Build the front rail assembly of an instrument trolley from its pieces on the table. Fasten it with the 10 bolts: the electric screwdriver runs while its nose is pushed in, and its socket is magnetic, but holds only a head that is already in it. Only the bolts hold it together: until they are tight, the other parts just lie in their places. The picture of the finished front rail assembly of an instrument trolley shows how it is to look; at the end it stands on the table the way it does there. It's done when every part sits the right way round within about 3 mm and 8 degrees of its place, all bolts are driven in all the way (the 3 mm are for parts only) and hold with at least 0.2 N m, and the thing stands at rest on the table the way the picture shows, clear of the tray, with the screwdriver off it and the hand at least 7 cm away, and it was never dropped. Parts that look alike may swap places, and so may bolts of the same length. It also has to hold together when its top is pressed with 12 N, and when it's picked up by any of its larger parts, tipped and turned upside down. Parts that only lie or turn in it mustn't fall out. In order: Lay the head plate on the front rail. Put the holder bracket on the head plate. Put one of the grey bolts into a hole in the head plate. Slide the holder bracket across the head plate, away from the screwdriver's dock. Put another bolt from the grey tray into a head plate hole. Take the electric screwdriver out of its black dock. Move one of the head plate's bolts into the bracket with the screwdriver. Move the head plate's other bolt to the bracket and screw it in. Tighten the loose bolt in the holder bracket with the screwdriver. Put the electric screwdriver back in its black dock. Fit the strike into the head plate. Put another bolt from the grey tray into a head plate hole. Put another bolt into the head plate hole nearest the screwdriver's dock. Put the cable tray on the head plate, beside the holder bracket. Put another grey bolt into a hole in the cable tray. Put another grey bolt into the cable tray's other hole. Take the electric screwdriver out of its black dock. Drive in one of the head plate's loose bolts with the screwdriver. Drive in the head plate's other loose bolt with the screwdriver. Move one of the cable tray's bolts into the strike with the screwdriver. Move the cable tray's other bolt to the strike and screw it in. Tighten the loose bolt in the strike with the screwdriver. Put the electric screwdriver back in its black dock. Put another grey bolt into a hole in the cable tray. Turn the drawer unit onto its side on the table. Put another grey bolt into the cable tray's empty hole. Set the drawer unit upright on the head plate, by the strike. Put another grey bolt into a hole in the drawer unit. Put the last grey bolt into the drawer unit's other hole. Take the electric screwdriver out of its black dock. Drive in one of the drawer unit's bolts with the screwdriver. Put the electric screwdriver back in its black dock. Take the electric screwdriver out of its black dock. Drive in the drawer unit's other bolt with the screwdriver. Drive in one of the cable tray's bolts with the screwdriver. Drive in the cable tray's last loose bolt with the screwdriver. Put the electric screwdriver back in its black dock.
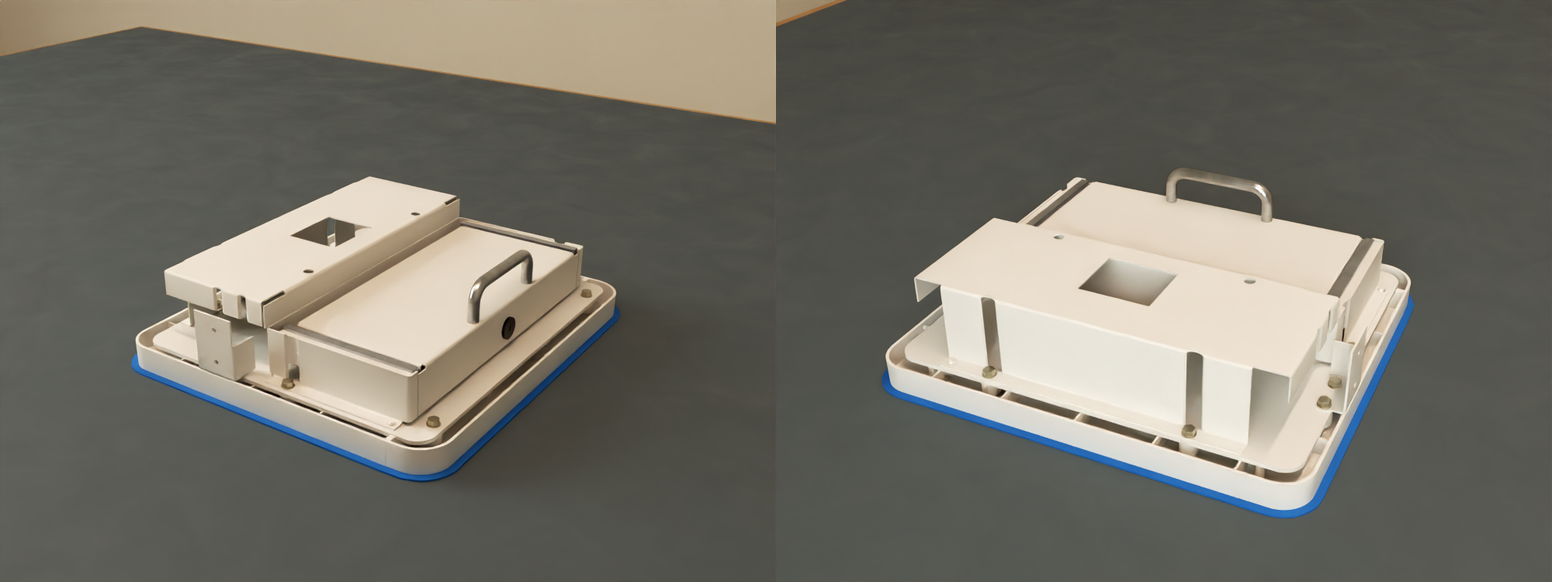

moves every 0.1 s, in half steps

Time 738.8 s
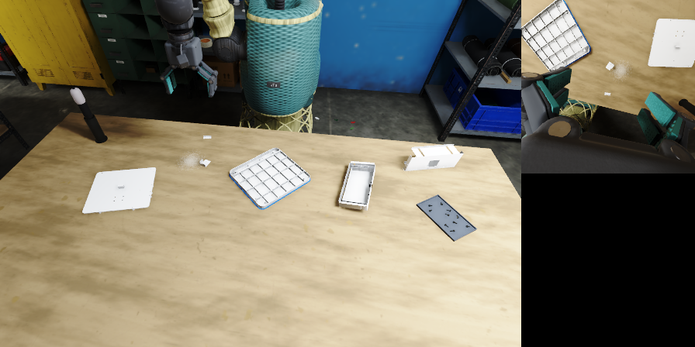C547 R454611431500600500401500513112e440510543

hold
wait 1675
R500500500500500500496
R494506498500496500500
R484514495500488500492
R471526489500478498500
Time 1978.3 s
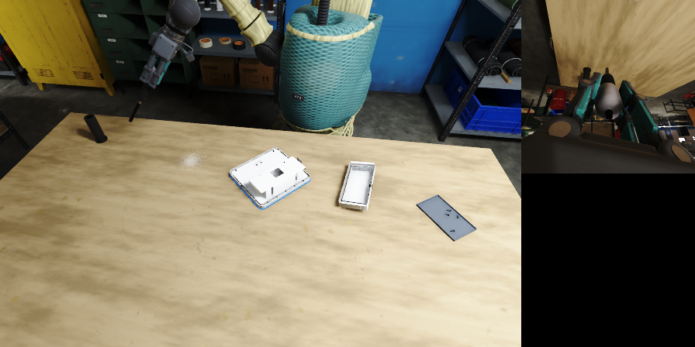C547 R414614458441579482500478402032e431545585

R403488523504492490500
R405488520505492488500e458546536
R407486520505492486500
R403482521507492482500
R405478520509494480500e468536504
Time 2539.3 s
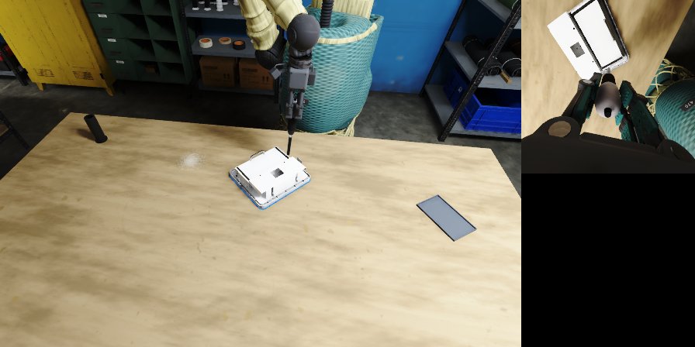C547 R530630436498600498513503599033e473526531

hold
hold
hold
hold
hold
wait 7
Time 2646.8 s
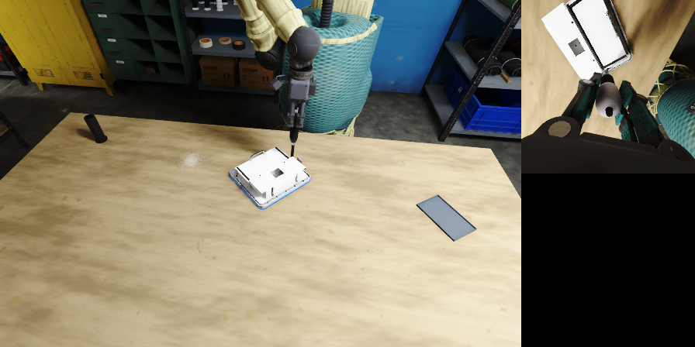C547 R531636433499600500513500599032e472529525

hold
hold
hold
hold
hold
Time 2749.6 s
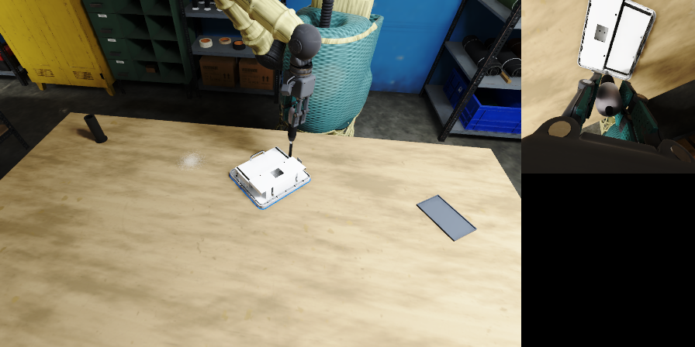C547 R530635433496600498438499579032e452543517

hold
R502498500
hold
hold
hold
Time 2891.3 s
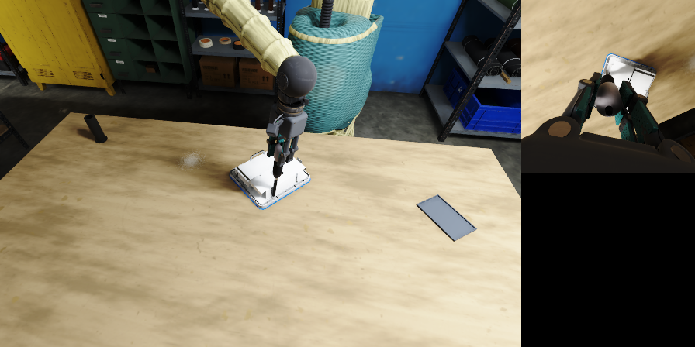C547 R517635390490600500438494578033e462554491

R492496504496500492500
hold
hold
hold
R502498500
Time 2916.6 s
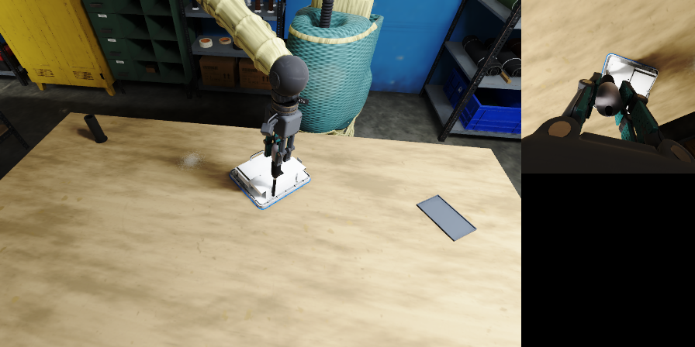C547 R516636390493600499438496578033e460554493

R500510498
hold
hold
R500508500
hold
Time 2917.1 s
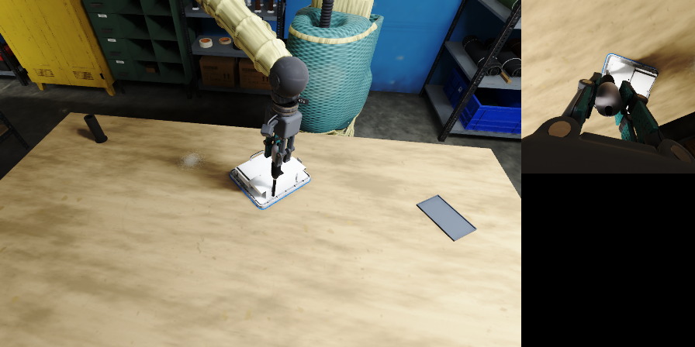C547 R516636390493600500438496578033e460555492

hold
R500506502
Re492508498
hold
R500508500
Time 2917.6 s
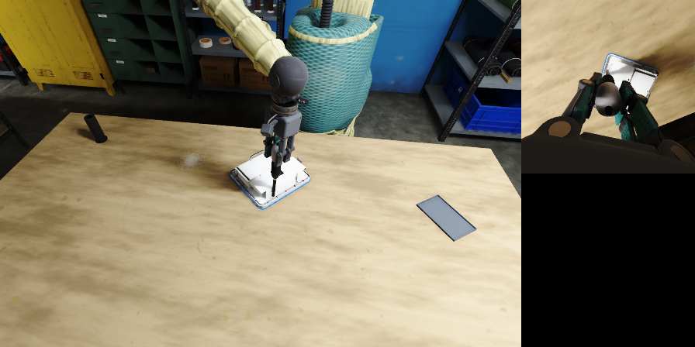C547 R516636391493600499438496578033e459555493

hold
R502508500
hold
hold
hold
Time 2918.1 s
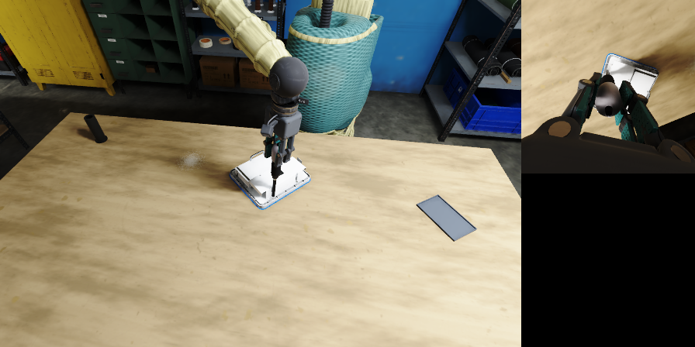C547 R516636391493600499438496578033e459555492

hold
R502508500
hold
hold
hold
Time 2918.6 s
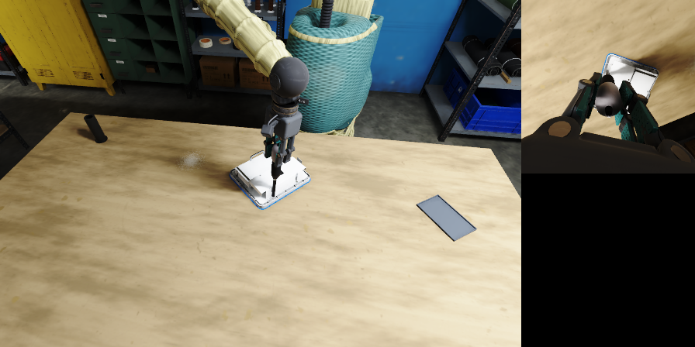C547 R516637391493600499438496578033e459555492

hold
R500508498
hold
hold
hold
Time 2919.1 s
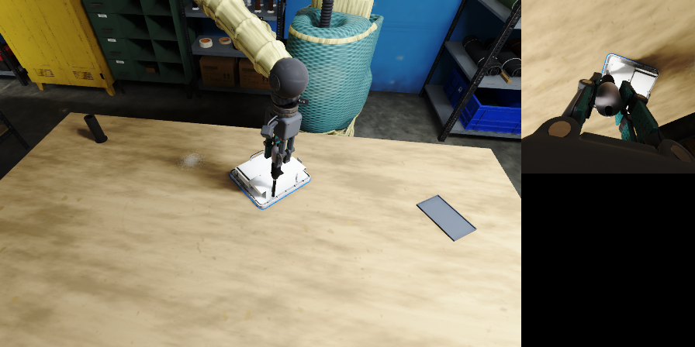C547 R516637390493600500438496578033e459556492

hold
hold
hold
hold
hold
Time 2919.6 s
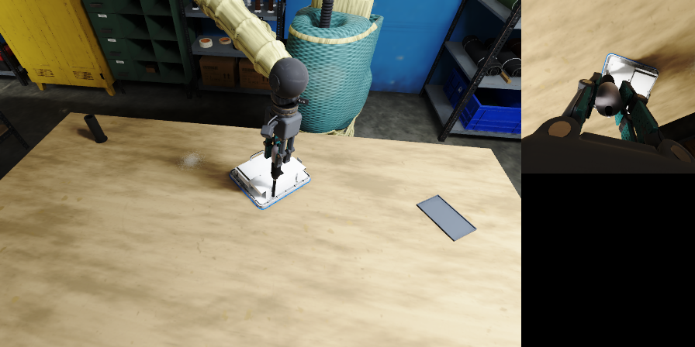C547 R516637390493600500438496578033e459556492

hold
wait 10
R502490500
R502468498
R502468500
R502480500
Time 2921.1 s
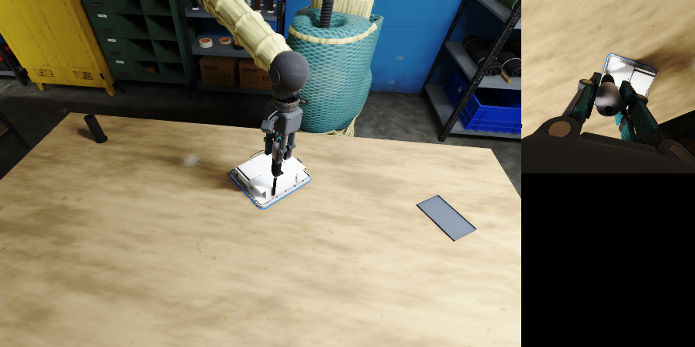C547 R516632390493600499438497578033e460554493

hold
hold
hold
hold
hold
hold
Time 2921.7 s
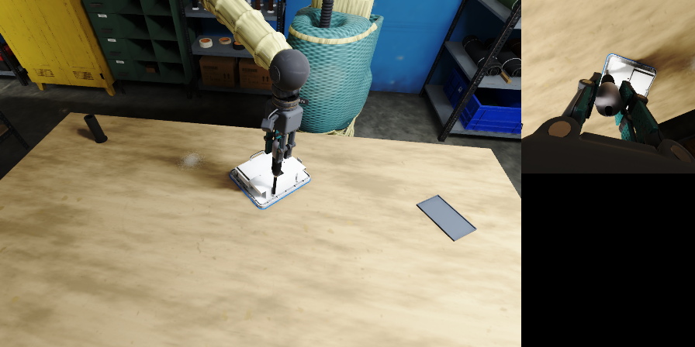C547 R516632390493600499438497578033e460554493

hold
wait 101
R502486500
R502470500e502496504
R492462504492500506500
R480462507479500513500
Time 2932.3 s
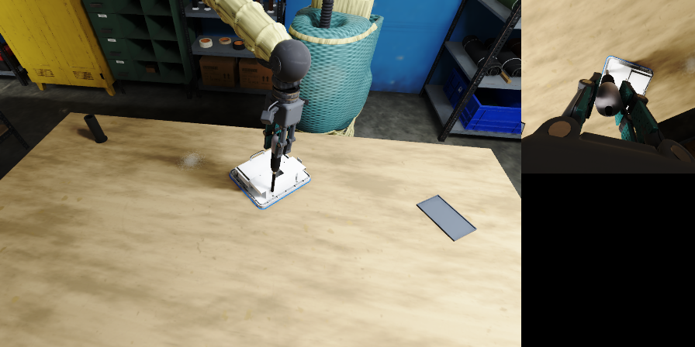C547 R515627390490599495438498579033e460552495

R471470511473500517500
R469480513469502519500e499458558
R463490512469502521500
R463492516469502521500
R463490516469504521500e513462559
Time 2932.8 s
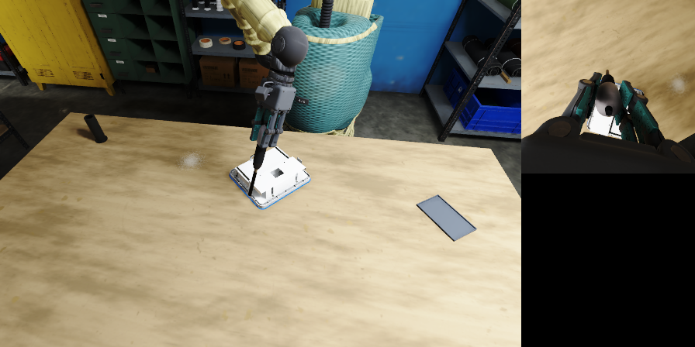C547 R505623394473590467439510578033e462540511

R463488516469504521500
R459488516471506521500
R459486518471506521500e530462549
R459486520471506523500
R455488522471508523500e540466540
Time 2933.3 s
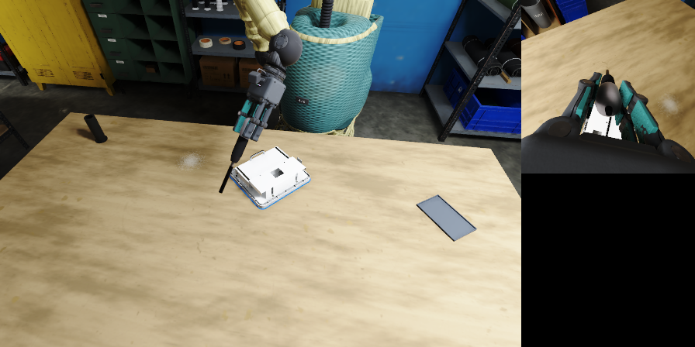C547 R494620398455571446440520577033e468530525

R455486522473508525500
R453484522475508525500e523484525
R447482524475510527500e491500516
R439484525477510527500e474508509
R437484527481508529500e466512504
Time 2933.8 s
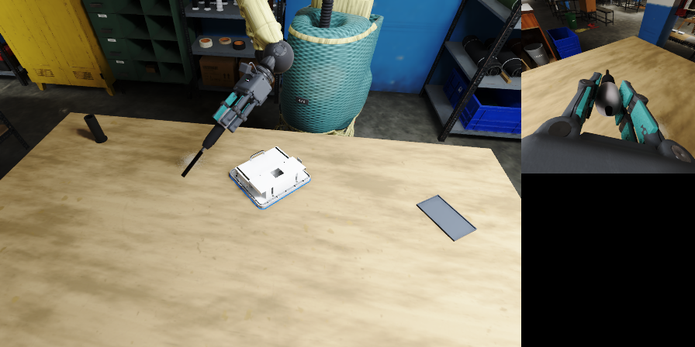C547 R479616404436544436440524576033e470527532

R433484529484508533500e480506507
R420484534490506534500
R412480540498504534500e463510528
R406478544508504532500e442516539
R398484543519502529500
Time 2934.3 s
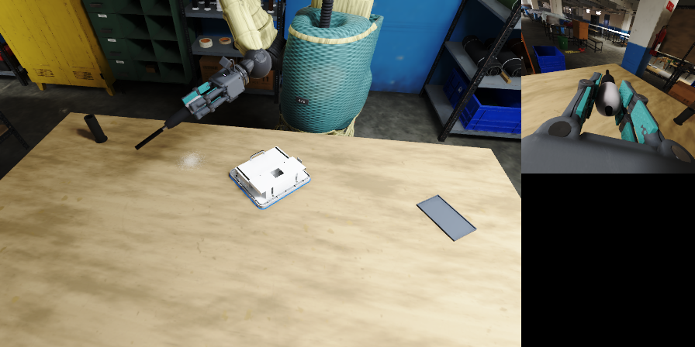C547 R455611414425522438438506578033e460530539

R406484544527500523500
R416482544529500519500e469502565
R420486542533502516500e429530563
R420492538536504510500e411546560
R420492536534504506500e413550554
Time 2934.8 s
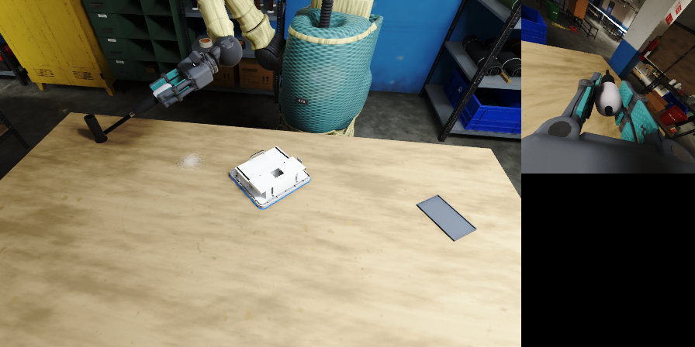C547 R432608425421529446439474575033e445535556

R424490536534504506500e442536547
R424490534534508502500
R422490534534510498500e497502528
R422486536534512496500e497502526
R418486544532516492500
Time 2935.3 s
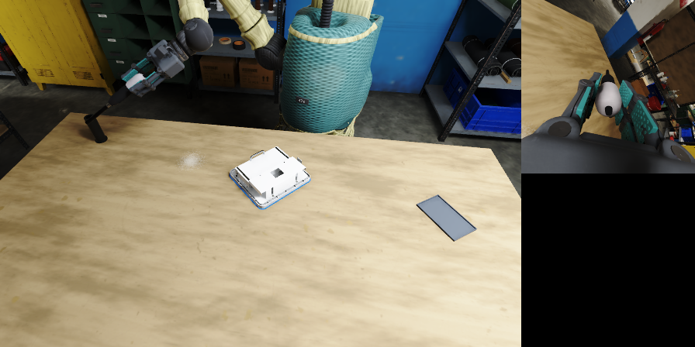C547 R410606435418546466444451567033e437540567

R418488544529518487500e493506518
R420488542525518485500
R418494540521520481500e482514507
R418496538517520477500
R416496536513518475500e472524505
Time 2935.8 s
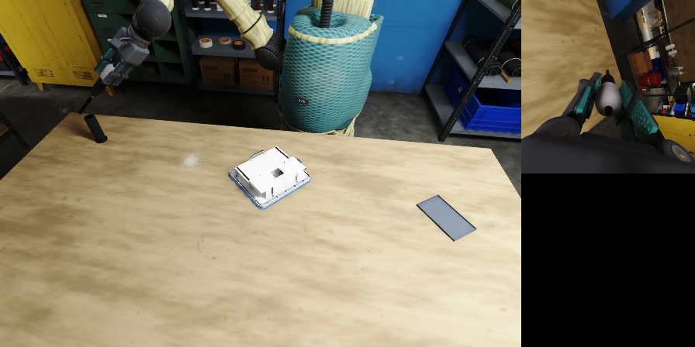C547 R387605446426567491445448566033e432544570

R416494536509518472500
R418496538505518470500e464534508
R424496538503516470500
R428496537499514468500
R434492533498512468500e466536506
